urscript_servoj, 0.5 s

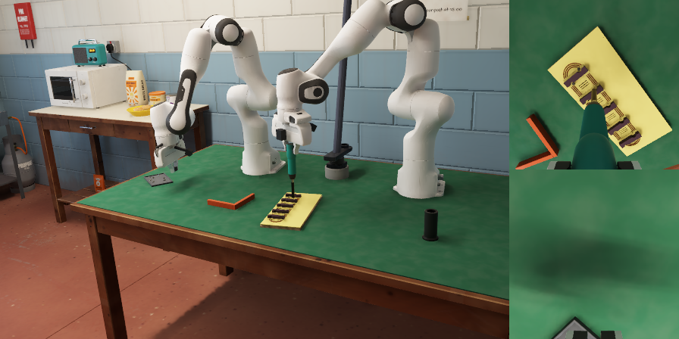R joints 0 11 -34 154 27 25 18, 362 -590 74, -3 13 -99, 98 22 -1, 10. L joints 21 -3 30 141 3 42 22, 362 -8 216, 0 -1 -100, 44 90 -1, 34. Camera 1935 900 729, -79 -54 -30, -54 84 -7
servoj([0.0000, 0.1852, -0.5963, 2.6927, 0.4661, 0.4404, 0.3211]) # right
rq_move(224) # right
servoj([0.3591, -0.0493, 0.5238, 2.4523, 0.0515, 0.7271, 0.3924]) # left
rq_move(147) # left

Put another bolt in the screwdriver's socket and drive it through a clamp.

servoj([-0.1969, 0.3740, -0.5182, 2.5670, 0.6352, 0.3086, 0.0595]) # right
servoj([0.3593, -0.0510, 0.5239, 2.4511, 0.0514, 0.7301, 0.3929]) # left
rq_move(252) # left
